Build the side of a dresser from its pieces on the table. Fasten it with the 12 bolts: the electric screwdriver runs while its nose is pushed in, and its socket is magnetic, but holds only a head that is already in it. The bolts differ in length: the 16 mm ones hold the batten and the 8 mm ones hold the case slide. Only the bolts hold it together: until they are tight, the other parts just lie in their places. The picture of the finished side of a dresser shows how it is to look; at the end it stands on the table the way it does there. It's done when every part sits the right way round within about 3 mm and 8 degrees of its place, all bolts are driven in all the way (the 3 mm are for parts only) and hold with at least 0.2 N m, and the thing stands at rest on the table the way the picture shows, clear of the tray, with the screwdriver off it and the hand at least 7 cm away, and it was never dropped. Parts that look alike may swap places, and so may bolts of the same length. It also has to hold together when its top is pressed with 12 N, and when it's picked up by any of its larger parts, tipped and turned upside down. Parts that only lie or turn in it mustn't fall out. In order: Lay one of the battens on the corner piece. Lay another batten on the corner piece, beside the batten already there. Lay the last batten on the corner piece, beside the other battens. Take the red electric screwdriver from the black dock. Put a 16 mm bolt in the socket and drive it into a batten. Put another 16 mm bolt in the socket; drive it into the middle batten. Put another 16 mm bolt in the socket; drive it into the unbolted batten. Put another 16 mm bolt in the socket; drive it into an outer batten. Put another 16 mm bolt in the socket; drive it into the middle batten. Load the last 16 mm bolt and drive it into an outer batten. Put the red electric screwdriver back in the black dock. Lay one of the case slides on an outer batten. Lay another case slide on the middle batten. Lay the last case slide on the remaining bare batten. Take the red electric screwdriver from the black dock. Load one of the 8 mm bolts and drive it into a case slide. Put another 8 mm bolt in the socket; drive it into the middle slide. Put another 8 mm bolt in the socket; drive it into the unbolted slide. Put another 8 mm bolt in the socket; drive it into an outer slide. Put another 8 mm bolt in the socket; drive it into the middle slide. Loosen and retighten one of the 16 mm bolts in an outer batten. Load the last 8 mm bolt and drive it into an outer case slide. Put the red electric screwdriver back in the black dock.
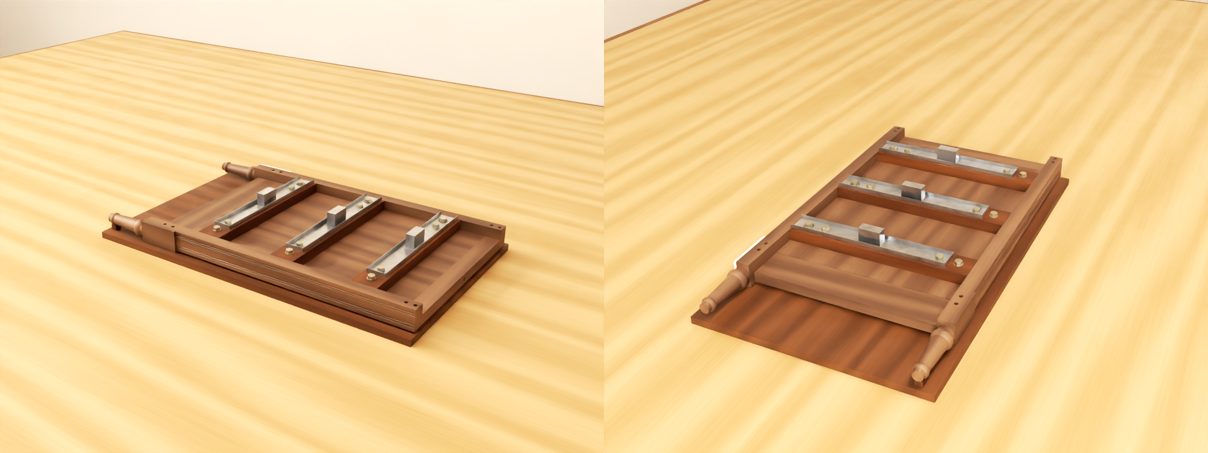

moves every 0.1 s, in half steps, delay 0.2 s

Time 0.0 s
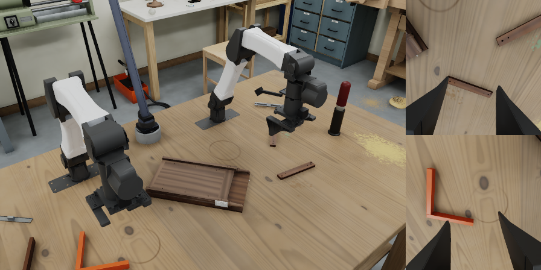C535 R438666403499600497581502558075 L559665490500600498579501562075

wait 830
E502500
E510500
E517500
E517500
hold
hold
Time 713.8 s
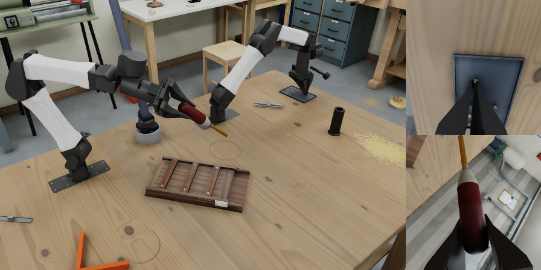C535 R488627460593527477536437569035 L615694607501600500415501448002

hold
hold
hold
hold
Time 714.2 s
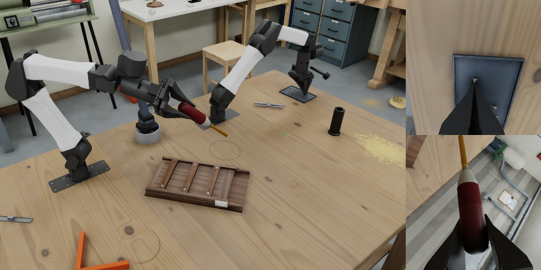C535 R488627460593527477536437569035 L615694607501600500415501448001

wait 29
R513462501
R520466505 L499494501
R530472512500500483500 L499486499
R544484521498498482500 L501476490500502500500
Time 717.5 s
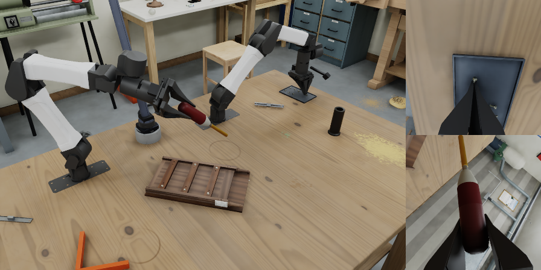C535 R488627460593527477535437569035 L615694607501600500415501448002

R557492530497496480500 L504468479499504499500
R567502540497494480500 L509462450494510497500
R569504544497494480500 L512464422491518494500
R557496539498494482500 L510470398489524495500
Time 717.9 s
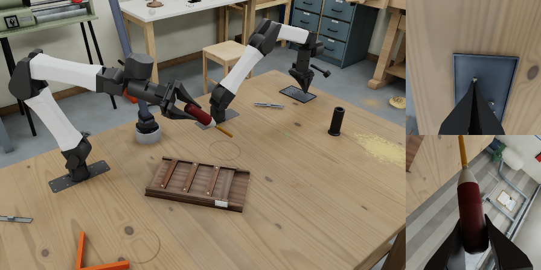C535 R494630463594526478534438570035 L615690606501600500414501448002

R541484526 L505480385486528495500
R527472515501498482500 L501488373484532493500
R518466507 L498494364484536493500
L489494364483536495500
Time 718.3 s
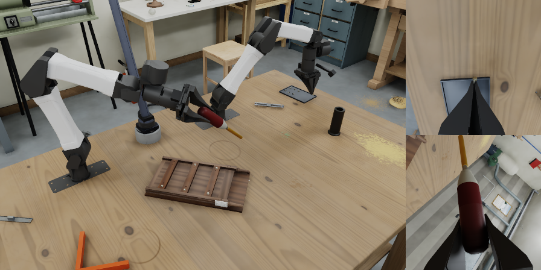C535 R502637471595525481530439573035 L617684589504600493408501461002

L480494366483534495500
L470494373483534495500
L464496379484532496500
L457496386484532496500
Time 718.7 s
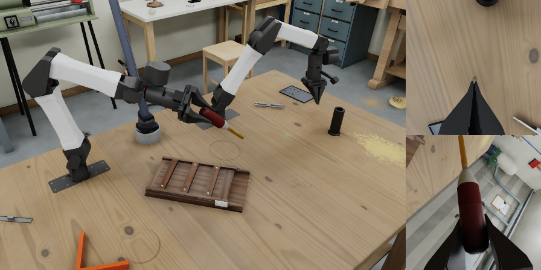C535 R503637471595524481530439574035 L615682563505598481402502482002

L453496390484532496500
L448494396483534497500
L442492399483534497500
L432490401483532497500
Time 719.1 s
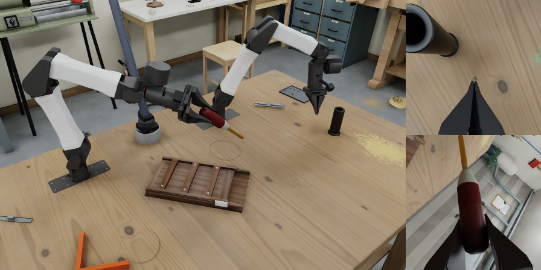C535 R503637471595524481530439574035 L607681541503595470400504503002

L426490404484532499500
L422492408483532500500
L421492415483532500500
L415492421483532500500
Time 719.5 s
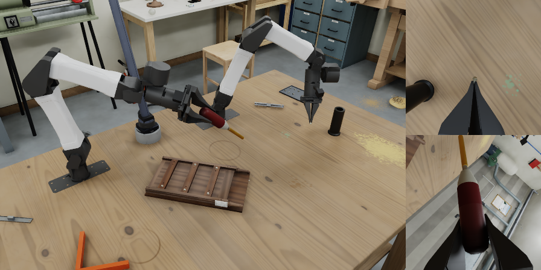C535 R503637471595524481530439574035 L595679522497592460403508524002

L413490426483532500500
L406490431482532502500
L400492436482532502500
L393494444483532503500
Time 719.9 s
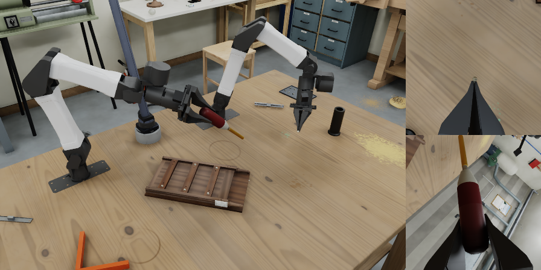C535 R503637471595524481530439574035 L580677506488587452410511542002

L390494452483534503500
L391494463483534503500
L393494472483532503500
L399492477485528504500
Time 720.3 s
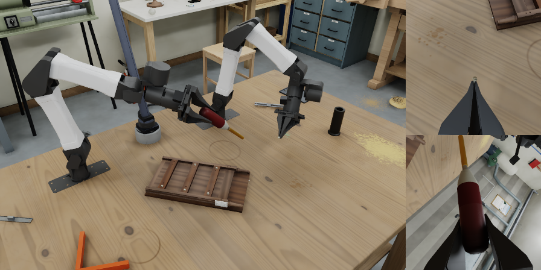C535 R503637471595524481530439574035 L560676495476581446421516559002

L406490482487524504500
L425488486490516504500
L443488487493510502500
L463490489
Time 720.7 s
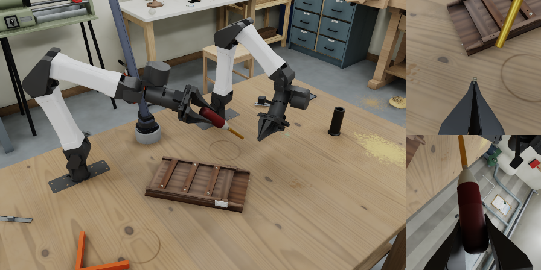C535 R503637471595524481530439574035 L541675491464575444433521571002

L480492492
L490494496
hold
L499500499
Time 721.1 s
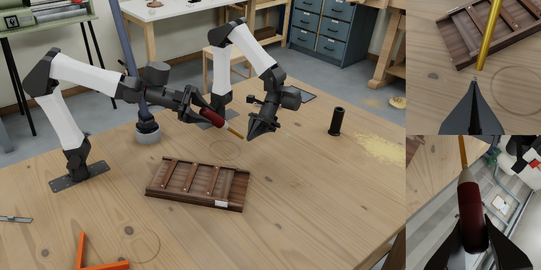C535 R503637471595524481530439574035 L533673489461573444436523574002

hold
hold
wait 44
L499498499497502506500
L494496497496506513500
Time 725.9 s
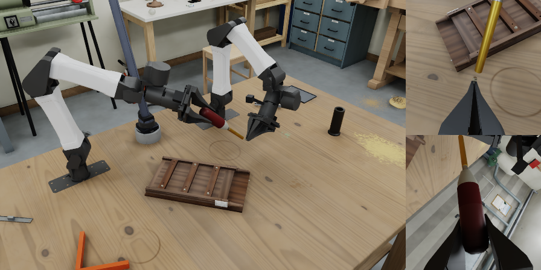C535 R503637471595524481530439574035 L532673488461573444436523573002

L493494496497506511500
L493494496500506508500
L494494497501504504500
L496494499
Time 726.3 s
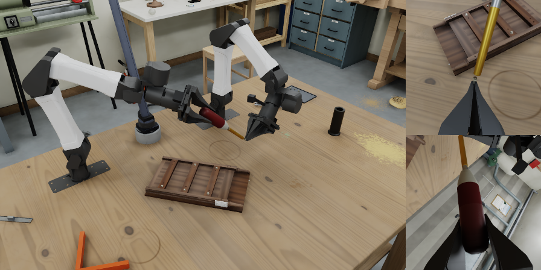C535 R503637471595524481530439574035 L531672488456570444437520575002

L496496499501502501500
L497496497
L496496499
hold
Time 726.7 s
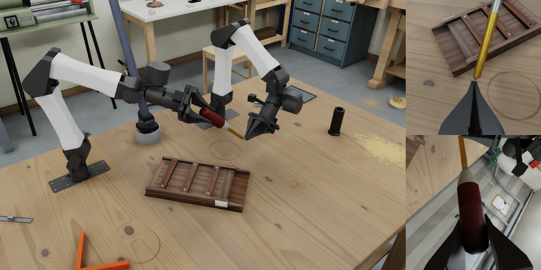C535 R503637471595524481530439574035 L531671488454570445438518576002

hold
L499498496
L499496499
L497494503
L497496503494494497500
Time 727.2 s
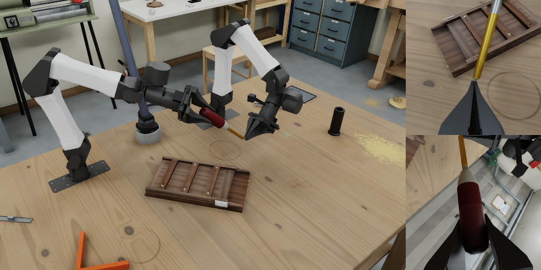C535 R503637471595524481530439574035 L531671487454570446438518576002

L496498499487488493500
L496498499491492497500
L499496499504506507500
L496494499513518513500
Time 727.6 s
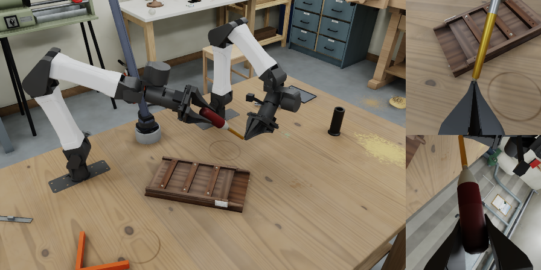C535 R503637471595524481530439574035 L530671488458570442436522574002

L497492500517520514500
L497494500507510507500
L499494499493496499500
L500496497487490496500
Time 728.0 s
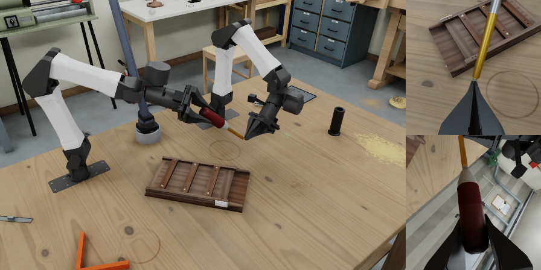C535 R503637471595524481530439574035 L531671488451571450440514579002

hold
hold
hold
hold
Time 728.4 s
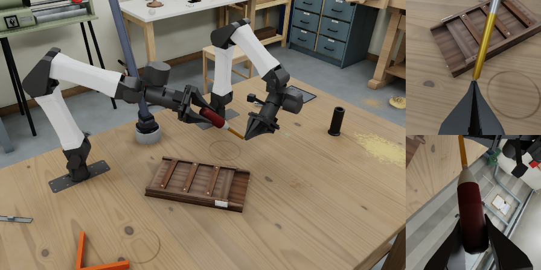C535 R503637471595524481530439574035 L531671487454571447439518577002

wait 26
L499498499
L499500499
hold
L497498497
L496496499
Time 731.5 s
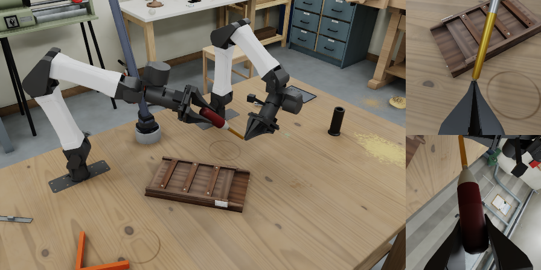C535 R503637471595524481530439574035 L530671487454571447439518577002

hold
L497494497
hold
hold
L499496499
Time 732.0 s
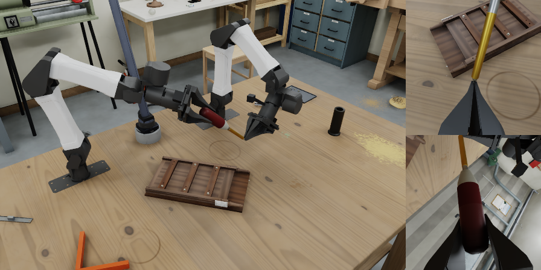C535 R503637471595524481530439574035 L530671487454571446438518577002

L499496499494494500500
L497496497490488496500
L497496497497498500500
L500494500513516510500
L501494501
L500498500500502500500
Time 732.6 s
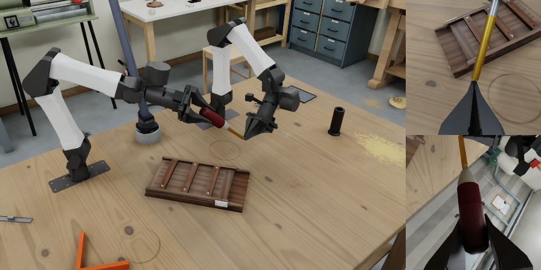C535 R503637471595524481530439574035 L530671487457570443436521574002

L500500500493492496500
hold
L499500499
hold
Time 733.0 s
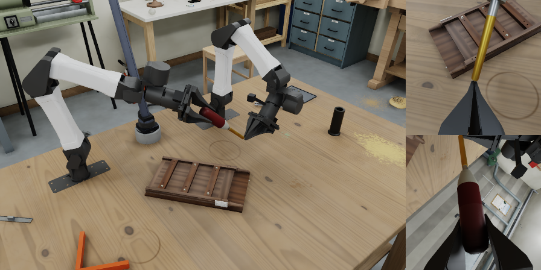C535 R503637471595524481530439574035 L530671487453571447439518577002

hold
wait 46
L500498500499500501509
hold
hold
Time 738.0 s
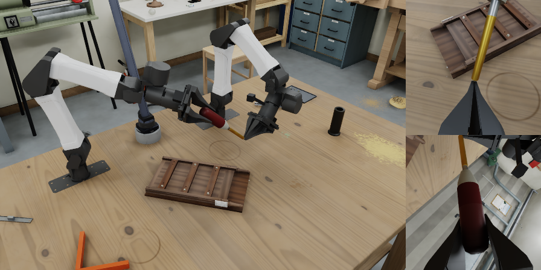C535 R503637471595524481530439574035 L530671487454570446438518577002

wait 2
L503498500500500500500
L507494501
R511462500501500484500 L513492507
R510462501500500486500 L519492512503504500503
R503464506493494493500 L509494506506510500500
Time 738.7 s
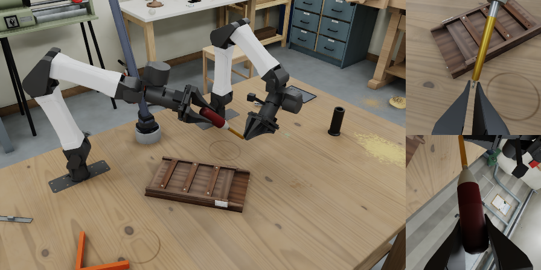C535 R503637471595524481530439574035 L530670487453570446438518577011

R494468509484488502500 L494498492507516501497
R480470514473478513500 L471508472508522500500
R468470516465470522500 L447516457510526498500
R451468516459462525500 L428520447513530498497
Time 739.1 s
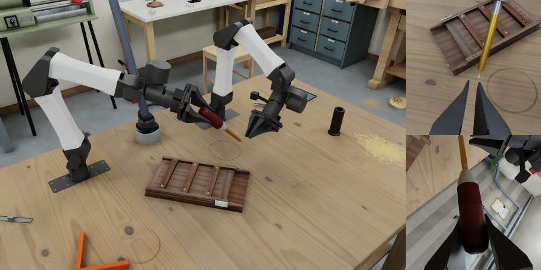C535 R502638471594528483530446578035 L532669488451571450442516580012

R438466515458456529500 L416520443513530498500
R425464514459452527500 L409522445511530497500
R421464512464452526500 L403522451510528496497
R427470515469456520500 L395522456511530494500
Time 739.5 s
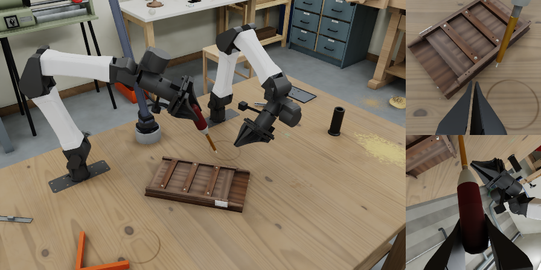C535 R491638474587549495520475595035 L519672478443575466459510591006

R441480518479466513500 L389524462511530494500
R466492520487478504500 L395528470508526494500
R490498519494488497500 L406532479508522494500
R509498517498494493500 L429536487506516494500
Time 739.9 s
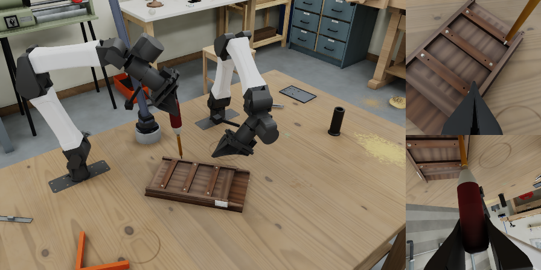C535 R474636476574567506495498600035 L500677470440579483478504597000

R514498514 L453538494503512497500
R516494510 L476532499501506499500
R517492505 L489524500
hold
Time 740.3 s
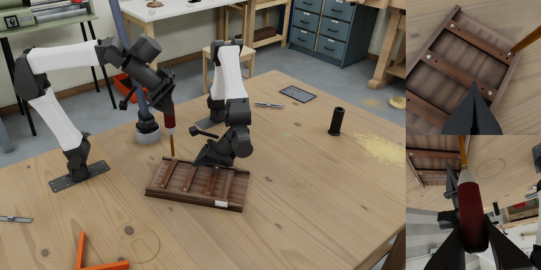C535 R471638479571570508489500599035 L485683467441581493490501599000

R516486501
hold
hold
hold
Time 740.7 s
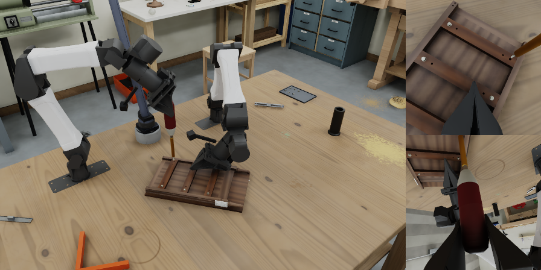C535 R471639480571570508488500599035 L484686467442581494490500600000

hold
hold
hold
hold
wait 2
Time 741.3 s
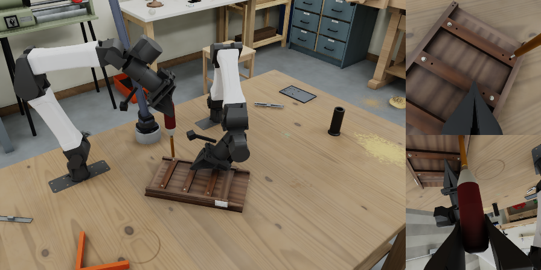C535 R471639480571570508488500599035 L484686467442581494490500600000

hold
hold
hold
hold
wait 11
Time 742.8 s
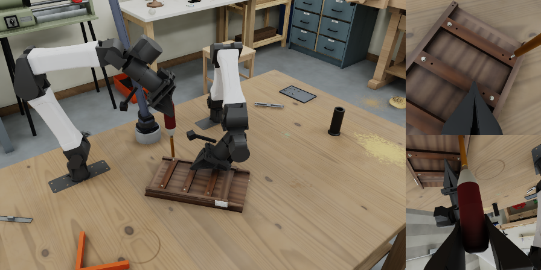C535 R471639480571570508488500599035 L484686467442581494490500600000

hold
hold
hold
hold
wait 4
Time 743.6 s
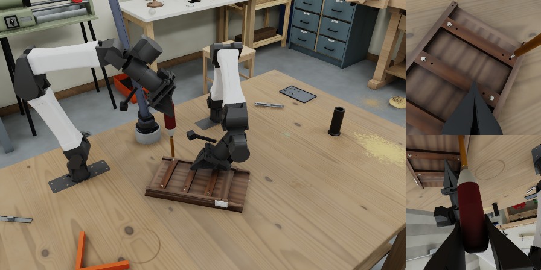C535 R471639480571570508488500599035 L484686467442581494490500600000

hold
hold
hold
hold
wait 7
